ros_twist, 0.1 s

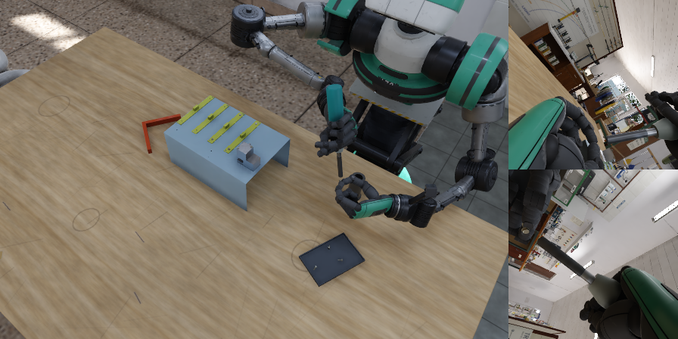R 584 21 333, 100 -6 5, 5 97 24, 0, tips 15 52 120, 23 44 123, 5 36 118, -10 39 72, -22 37 69. L 544 61 208, -11 -97 22, -99 11 0, 0, tips 18 -39 106, 20 -52 108, 7 -44 67, -10 -41 60, -21 -41 54. Base. Camera 1146 260 1013, -50 -38 -78, -60 80 -1

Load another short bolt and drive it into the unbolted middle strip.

right_twist: {linear: {x: -0.033, y: -0.051, z: -0.019}, angular: {x: 0.57, y: -0.29, z: 0.22}}
right_gripper: {position: 0.000}
right_thumb: {thumb_x: 0.000, thumb_y: 0.000, thumb_z: 0.000}
right_index: {index_x: 0.000, index_y: 0.000, index_z: 0.000}
right_middle: {middle_x: 0.000, middle_y: 0.000, middle_z: 0.000}
right_ring: {ring_x: 0.000, ring_y: 0.000, ring_z: 0.000}
right_little: {little_x: 0.000, little_y: 0.000, little_z: 0.000}
left_twist: {linear: {x: 0.000, y: 0.000, z: 0.000}, angular: {x: 0.00, y: 0.00, z: 0.00}}
left_gripper: {position: 0.000}
left_thumb: {thumb_x: 0.000, thumb_y: 0.000, thumb_z: 0.000}
left_index: {index_x: 0.000, index_y: 0.000, index_z: 0.000}
left_middle: {middle_x: 0.000, middle_y: 0.000, middle_z: 0.000}
left_ring: {ring_x: 0.000, ring_y: 0.000, ring_z: 0.000}
left_little: {little_x: 0.000, little_y: 0.000, little_z: 0.000}
cmd_vel: {linear: {x: 0.000, y: 0.000}, angular: {z: 0.00}}
